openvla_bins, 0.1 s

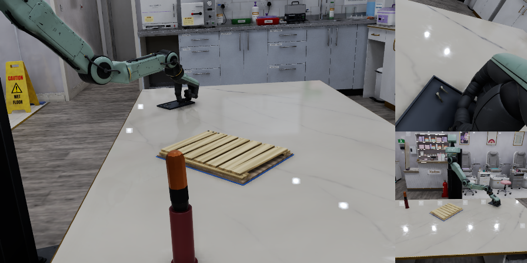R -57 -130 1791, -3 90 43, 71 -29 64, 0, tips 22 48 128, 25 64 130, 8 52 81, -13 49 72. Base. Camera 445, -5 -95 -32

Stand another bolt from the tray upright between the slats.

128 127 127 128 128 128 0 128 128 128 128 128 128 128 128 127 128 128 128 128 128 128
